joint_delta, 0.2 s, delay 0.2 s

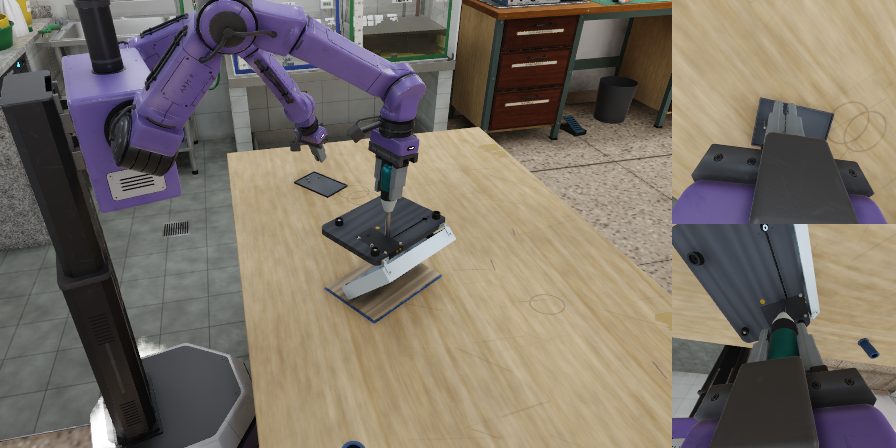R joints 151 18 -7 90 5 -75 4, 507 -391 289, -9 -2 -100, 17 -98 0, 35. L joints 119 -13 -2 85 -21 -18 66, 617 215 77, 37 18 -91, 44 -90 0, 5. Torso joints 763. Base. Camera 7 -1210 827, 35 76 -55, 90 -43 -1

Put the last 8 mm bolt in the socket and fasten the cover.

R500501501496504492500465 L488497496491500502502502 B500500500
